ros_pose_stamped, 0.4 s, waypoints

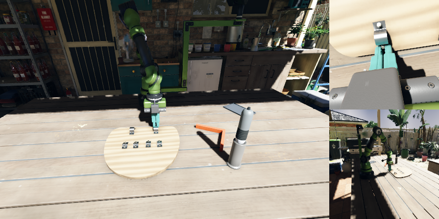R 304 24 29, 5 0 -100, -2 -100 0, 6. Camera 906 29 422, -88 5 -47, 7 100 -2
pose: {position: {x: 0.3038, y: 0.0240, z: 0.0291}, orientation: {x: -1.000, y: 0.009, z: -0.027, w: 0.000}}
gripper: {position: 0.0060}

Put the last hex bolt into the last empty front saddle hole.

pose: {position: {x: 0.3028, y: 0.0220, z: 0.0272}, orientation: {x: -1.000, y: 0.004, z: -0.029, w: 0.000}}
gripper: {position: 0.0035}
